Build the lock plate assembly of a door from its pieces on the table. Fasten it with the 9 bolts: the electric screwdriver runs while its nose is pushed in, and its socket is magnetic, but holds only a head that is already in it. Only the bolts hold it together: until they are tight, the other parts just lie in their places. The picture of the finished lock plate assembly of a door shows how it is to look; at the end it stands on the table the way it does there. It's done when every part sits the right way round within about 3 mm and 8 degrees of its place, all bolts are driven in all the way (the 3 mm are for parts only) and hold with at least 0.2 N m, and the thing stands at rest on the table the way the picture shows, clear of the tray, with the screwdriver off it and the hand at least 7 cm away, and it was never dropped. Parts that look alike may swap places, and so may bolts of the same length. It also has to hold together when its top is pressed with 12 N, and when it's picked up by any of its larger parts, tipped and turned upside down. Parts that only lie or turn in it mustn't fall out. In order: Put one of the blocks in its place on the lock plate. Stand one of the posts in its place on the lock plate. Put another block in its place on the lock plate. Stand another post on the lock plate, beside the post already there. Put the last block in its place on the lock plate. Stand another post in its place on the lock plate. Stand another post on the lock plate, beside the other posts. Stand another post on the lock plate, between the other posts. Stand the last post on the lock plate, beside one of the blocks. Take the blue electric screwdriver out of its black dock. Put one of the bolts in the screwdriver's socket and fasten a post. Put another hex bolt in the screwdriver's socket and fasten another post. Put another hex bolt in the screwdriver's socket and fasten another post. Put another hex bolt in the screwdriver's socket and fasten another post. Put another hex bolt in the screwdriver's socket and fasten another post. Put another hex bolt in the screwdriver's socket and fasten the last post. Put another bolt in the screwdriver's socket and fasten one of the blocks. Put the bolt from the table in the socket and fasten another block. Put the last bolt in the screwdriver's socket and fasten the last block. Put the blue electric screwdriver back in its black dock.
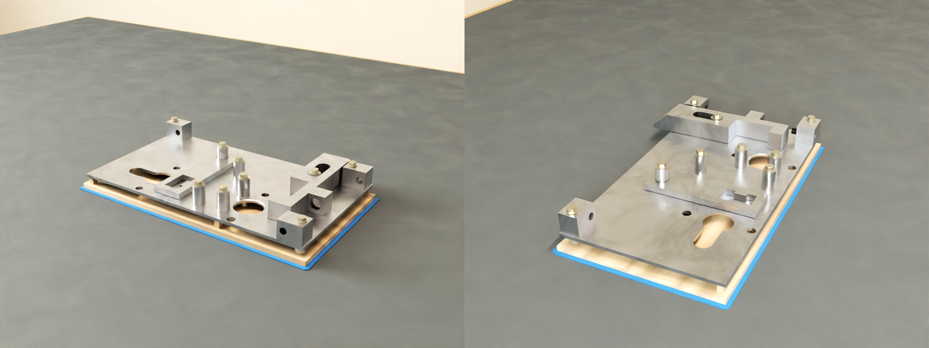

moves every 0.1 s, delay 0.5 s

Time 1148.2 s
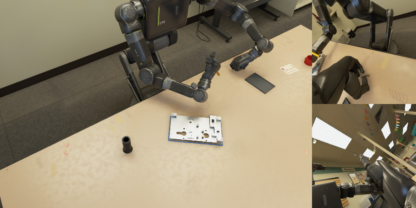C550 R568699501479463590580441494000t567594579i522533569m505528564r489525560l473539573e494733499 L630764540501600500600499501005t517467606i518438608m506457574r490460566l479461560e629706607

Lt500495500i501505500
hold
Li500505500
Li500505500
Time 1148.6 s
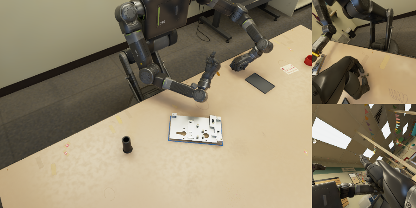C550 R568699501479463590580441494000t567594579i522533569m505528564r489525560l473539573e494733499 L630764540501600500600499501005t517467606i518438608m506457574r490460566l479461560e629707607

Li500505500
Lt500499500i501505499
Lt500498500
L498499500t500496500
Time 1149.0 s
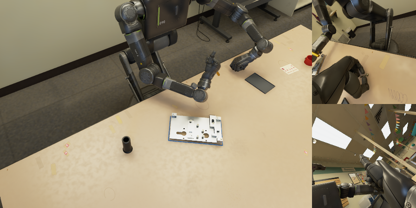C550 R568699501479463590580441494000t567594579i522533569m505528564r489525560l473539573e494733499 L630764540501600500600499501000t517464606i519442608m506457574r490460566l479461560e629707607

L498500500t500499499l500500499
Li500503498m500500497r500500497l500500498
L499500500l500500497
Li500502499m500500497r500500497
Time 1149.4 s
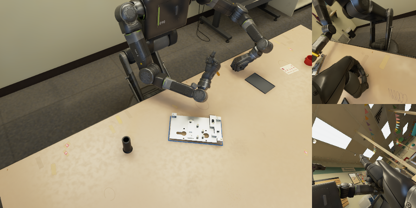C550 R568699501479463590580441494000t567594579i522533569m505528564r489525560l473539573e494733499 L630764540501600500600499501000t517462606i519447608m506457574r490460566l479461560e629707607

Lm500500497r500500497l500500498
L499500500r500499498l500499498
hold
Lm500500499r500499499
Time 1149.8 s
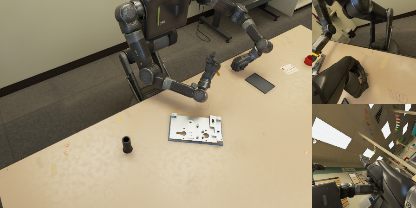C550 R568699501479463590580441494000t567594579i522533569m505528564r489525560l473539573e494733499 L629765540501600500600499501000t517462606i519447608m506457573r490460565l479461559e629707607

hold
hold
L499500500
hold
hold
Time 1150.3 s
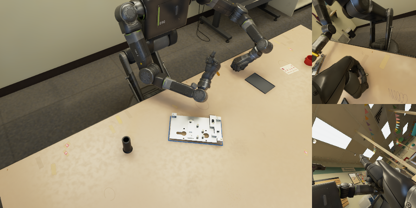C550 R568699501479463590580441494000t567594579i522533569m505528564r489525560l473539573e494733499 L630765540501600500600499501000t517462606i519448608m507456568r490459561l478460555e629707607

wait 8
Le487522497
hold
L498498501
L499496501
L499493501
L499491500
L498490500t501498499
L498489500m500500501r500500501
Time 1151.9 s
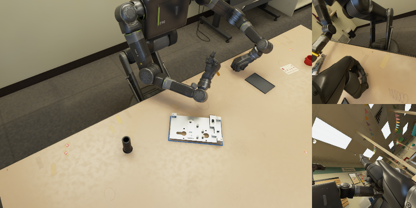C550 R568699501479463590580441494000t567594579i522533569m505528564r489525560l473539573e494733499 L630765539500600500600500501000t517463606i519448608m507456568r490459561l478460555e626712606

L499488500
L500490500
L499494501
hold
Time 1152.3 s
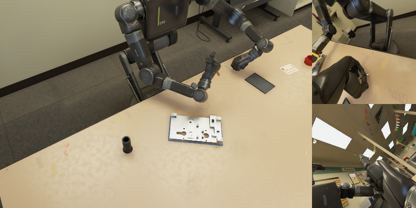C550 R568699501479463590580441494000t567594579i522533569m505528564r489525560l473539573e494733499 L629763540501600500600499501000t517462606i519448608m507456568r490459561l478460555e626711606

hold
L499499500
hold
hold
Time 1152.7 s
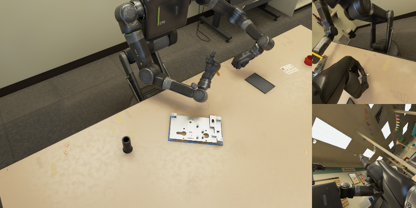C550 R568699501479463590580441494000t567594579i522533569m505528564r489525560l473539573e494734499 L630759539501600500600499501000t518462606i519448608m507457569r490459561l478460555e627710607

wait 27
Lt499498499
hold
L498498499501499500500
L494495495503496500500t500499500
L490492490506493499500
L485490484509490498500
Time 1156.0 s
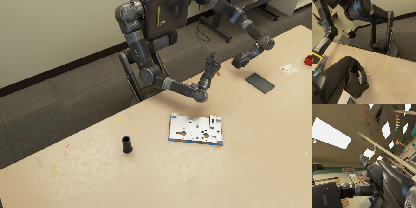C550 R568699501479463590580441494000t567594579i522533569m505528564r489525560l473539573e494734499 L629759540501600500600499501000t518462606i519448608m507457569r490459562l478460555e627710607

L482490480512487499500e502499480
L482490480512486499500e504495480
L483491482512486500500
L484493485512486501500
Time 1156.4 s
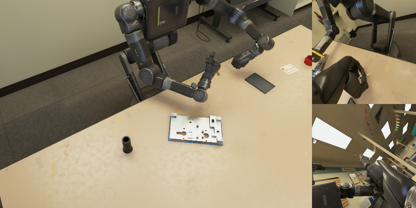C550 R568699501479463590580441494000t567594579i522533569m505528564r489525560l473539573e494734499 L628757538501600505600499507000t517462606i519448608m507457569r490459562l478460555e627711605

L486494486512485501500t501498499
L487495487512485501500
L488496487512485502500
L487496488512486503500
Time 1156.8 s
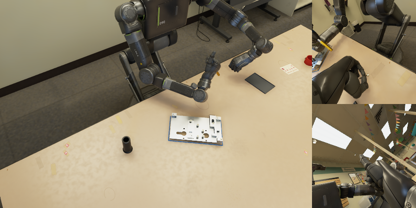C550 R568699501478462590580441494000t567594579i522533569m505528564r489525560l473539573e494734499 L622754531500598520597495523000t517462606i519448608m507457569r490459562l478460555e628710598

L488495489511486504500
L489496490511485504500
L490497490511485504500
L491497490511485505500
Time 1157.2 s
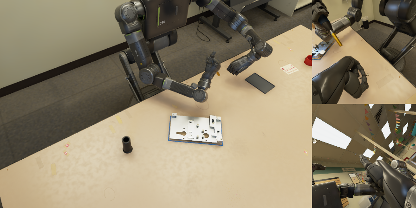C550 R568699501478463590580441494000t567594579i522533569m505528564r489525560l473539573e494734499 L616752526492593537590491542000t517462606i519448608m507457569r490459562l478460555e627711590

L490497491510485506500
L491497492510485506500
L492498492509485506500
L492498492509485507500
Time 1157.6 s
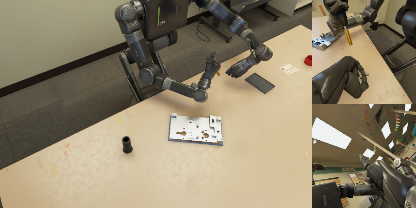C550 R568699501479463590580441494000t567594579i522533569m505528564r489525560l473539573e494734499 L610750521476583550579487560000t518462606i519448608m507457569r490459562l478460555e625713583

L492498493509485507500
L493498494509485507500
L493498494508484508500
L493498493507484509500
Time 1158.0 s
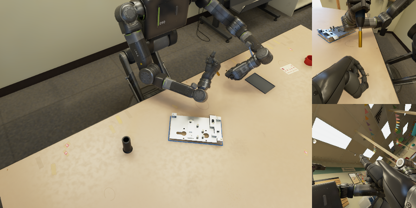C550 R568699501479463590580441494000t567594579i522533569m505528564r489525560l473539573e494734499 L606749517457572554565483574000t518462606i519448608m507457569r490459562l478460555e623715581

L492499494507485509500
L493499494507485509500
L493499494506485509500
L493498494505485509500
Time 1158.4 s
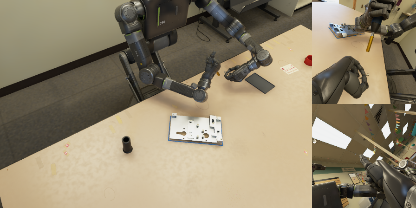C550 R568699501479463590580441494000t567594579i522533569m505528564r489525560l473539573e494734499 L603749514438560551549479584000t518462606i519448608m507457569r490459562l478460555e621717582

L493499495505484509500
L493499496505484510500
L493499496505484510500
L494499496504484510500
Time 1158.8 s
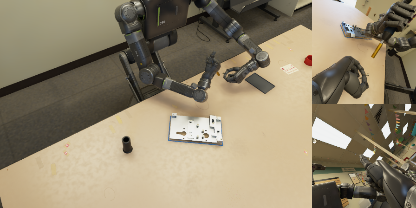C550 R568699501479463590580441494000t567594579i522533569m505528564r489525560l473539573e494734499 L600748511420545540533476591000t518462606i519448608m507457569r490459562l478460555e619720586

L494500496503484510500
L494500497503485510500
L494499497503485510500
L495498498502487509500
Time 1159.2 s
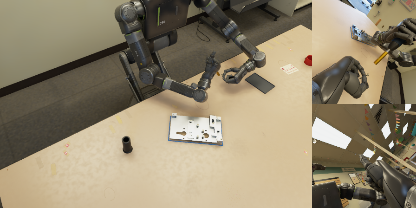C550 R568699501479463590580441494000t567594579i522533569m505528564r489525560l473539573e494734499 L597748508409532526517473595000t518462606i519448608m507457569r490459562l478460555e617723590

L495497498501490507500
L493493496500494504500
L491491496
L493493497
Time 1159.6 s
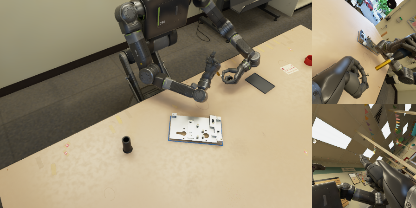C550 R568699501479463590580441494000t567594579i522533569m505528564r489525560l473539573e494734499 L595747506401516503498469595000t518462606i519448608m507457569r490459562l478460555e612729600

hold
hold
hold
hold
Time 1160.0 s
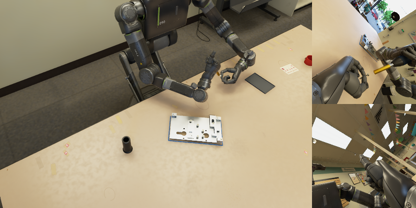C550 R568699501479463590580441494000t567594579i522533569m505528564r489525560l473539573e494734499 L592745504401509493490468594000t518462606i519448608m507457569r490459562l478460555e610730603

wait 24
L498498500
L497497499501500500500
L497495499
L497494499501499500500
L497495499
hold
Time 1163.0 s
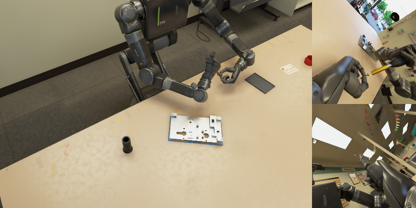C550 R568699501479463590580441494000t567594579i522533569m505528564r489525560l473539573e494734499 L592744504401509493491468594000t518462606i519448608m507457569r490459562l478460555e610730603

L498497500
hold
L498498500
L497499500
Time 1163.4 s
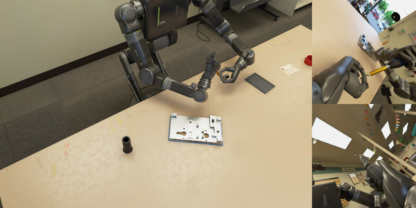C550 R568699501479463590580441494000t567594579i522533569m505528564r489525560l473539573e494734499 L591743503401509493490466594000t518462606i519448608m507457569r490459562l478460555e610730603

hold
L497499500
L497499500
L496498500
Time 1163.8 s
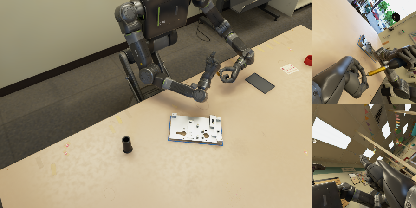C550 R568699501479463590580441494000t567594579i522533569m505528564r489525560l473539573e494734499 L591742503401509493490466594000t518462606i519448608m507457569r490459562l478460555e610730604

L496498500
L496498500
L497498500500501497500
L498498500501502495500
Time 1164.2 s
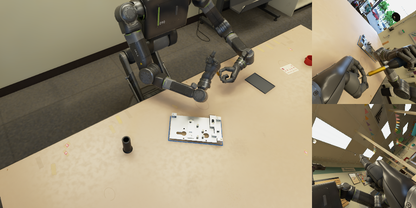C550 R568699501479463590580441494000t567594579i522533569m505528564r489525560l473539573e494734499 L590742503401509493490466594000t518462606i519448608m507457569r490459562l478460555e610730604

L499497500501502493500
L500497500501503492500
L500496500501503492500
L500496500501503492500
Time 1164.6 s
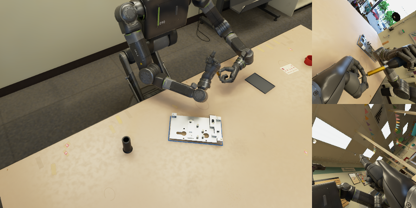C550 R568699501479463590580441494000t567594579i522533569m505528564r489525560l473539573e494734499 L589742503401509493490466594000t518462606i519448608m507457569r490459562l478460555e610730604

L500497500500502494500
L500497499500501496500
L499497500502503499500t500499500
R499499501499500499500 L499498500504507502500
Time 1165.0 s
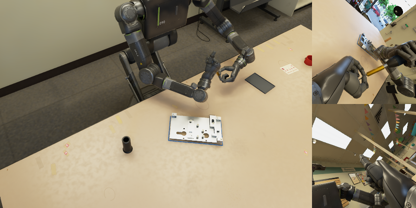C550 R568699501479462590580441494000t567594579i522533569m505528564r489525560l473539573e494734499 L589742503402519497490466593000t518462606i519448608m507457569r490459562l478460555e612728603

L499499499505510504500
L498499499505511504500
R498498500 L498499499506511504500
R498498500 L498499500506511504500
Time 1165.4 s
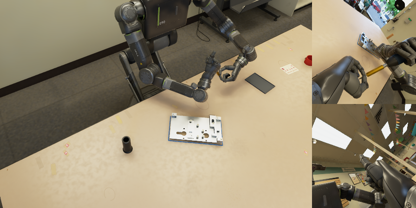C550 R568699501478462590580441494000t567594579i522533569m505528564r489525560l473539573e494734499 L590741503404527500490466593000t518462606i519448608m507457569r490459562l478460555e614726602

L498500500506511504500
L498500499506511504500
L499499500504508504500
L499499500502504502500
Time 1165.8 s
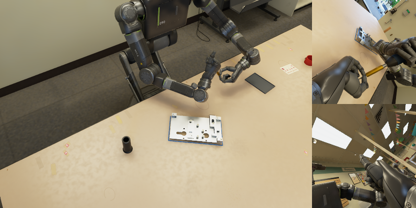C550 R568699501478463590580440495000t567594579i522533569m505528564r489525560l473539573e494733499 L590741503403520517507458590000t518462606i519448608m507457569r490459562l478460555e616725592

hold
hold
hold
hold
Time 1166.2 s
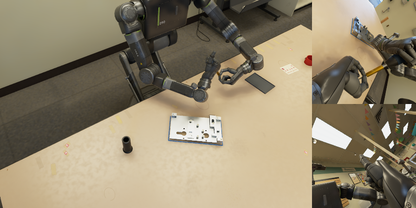C550 R568699501478462590580440495000t567594579i522533568m505528564r489525560l473539573e494733499 L590741503406511532523452585000t518462606i519448608m507457569r490459562l478460555e616723583

hold
hold
hold
hold
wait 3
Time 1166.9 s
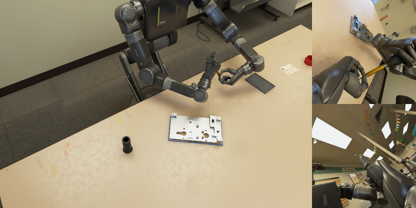C550 R568699501478463590580440495000t567594579i522533568m505528564r489525560l473539573e494733499 L590741503406511533524452584000t518462606i519448608m507457569r490459562l478460555e616723582

Lt499499499
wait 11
Lt500499500
hold
hold
hold
hold
hold
Lt501499499
hold
hold
hold
hold
hold
hold
hold
hold
hold
L498498500
hold
Lt500499500
Lt500500501i500500501
Lt500501500i500499500
Lt500502500i500498500
Lt500503500i500497500
Lt500504500i499497500
Lt500505501i499492500m500500502r500500502l500500502
Lt500503500l500501503
Lm500500502
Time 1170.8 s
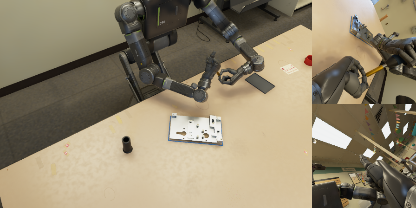C550 R568699501478463590580440495000t567594579i522533568m505528564r489525560l473539573e494733499 L590741503406511533524452584000t518463606i519447608m507456569r490459562l478460555e616723582

Li500499500m500500502r500500502l500501502
L500499500m500500503
L503499499l501500501
L507500499r500501501
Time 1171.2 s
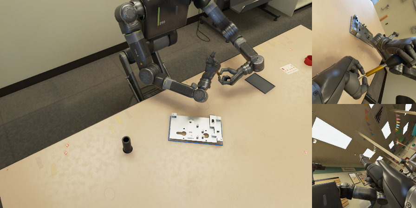C550 R568699501478463590580440495000t567594579i522533568m505528564r489525560l473539573e494733499 L590741503406511533524452584003t518467606i518441608m507457570r490459563l478460556e616723582

L511502498
R495498498 L506502495498500498500
R490497494499501501500 L493500491496501495500
R483497488499502502500 L481498485494501492500
R476497483498503502500 L475497480491500488500
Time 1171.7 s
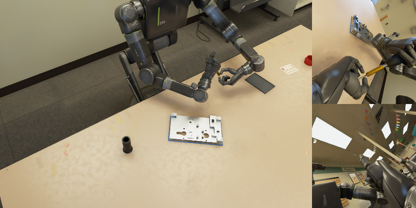C550 R568699501478463590580440495000t567594579i522533568m505528564r489525560l473539573e494733499 L590741503406511533524451584005t518468606i518438608m507457574r490459565l479461559e616723582

R471496478497503503500 L474497479490500486500
R466494474497504505500 L476496480490500485500
R463493470496505506500 L478497482490499485500
R460494467495506507500e465498487 L479498484490499484500
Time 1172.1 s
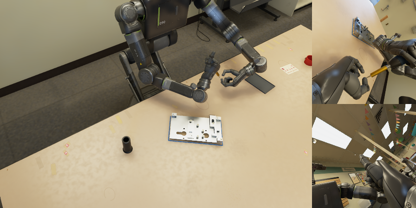C550 R565699499480463591581441494000t567594579i522533568m505528564r489525560l473539573e490734498 L591742500407516533523454586005t518468606i518438608m507457574r491460566l479461559e616722578

R460495466494507509500 L480499486490499484500
R460495466494508511500 L481498486491498484500
R464495468493508513500 L482499487492497484500
R469497470492509514500 L483499487492497483500
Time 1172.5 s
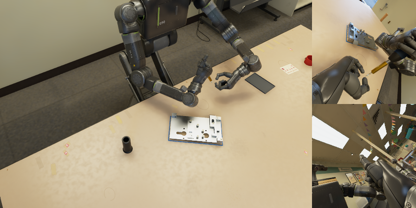C550 R553697489487465593584446491000t567594579i522533568m505528564r489525560l473539573e477735493 L582742491413539530514463592005t518468606i518438608m507457574r491460566l479461559e614722576

R475499473492509514500 L483500487492497483500
R481501477492508514500 L483500487493496483500
R488504482493507513500 L482501486494496483500
R495510488494505512500 L479503485494496483500
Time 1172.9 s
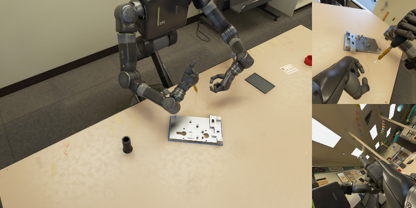C550 R537696474502472596590459486000t567594579i522533568m505528564r489525560l473539573e460732487 L574743484424562521505473596005t518468606i518438608m507457574r491460566l479461559e614722574

R499514494496503508500 L477505483494495483500
R501514498497502504500 L474507480495495484500
R501510501 L474507480496496487500
L475508482497497491500e481500478
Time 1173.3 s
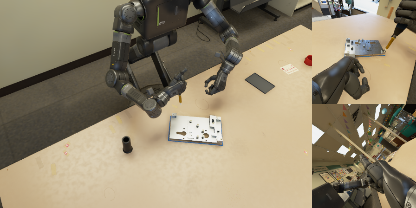C550 R528697463519485597595476478000t567594579i522533568m505528564r489525560l473539573e448725482 L567744478441580510495483598005t518468606i518438608m507457574r491460566l479461559e612722570

L479508484498498495500
Ri500501495 L485508488499499497500
L490506493
hold
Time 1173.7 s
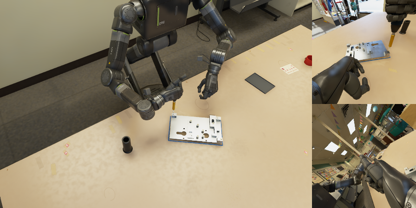C550 R528703460524491597595485474000t567594579i522533568m505528564r489525560l473539573e447724481 L559747470459591502486492599005t518468606i518438608m507457574r491460566l479461559e607723563

hold
L501499501
hold
hold
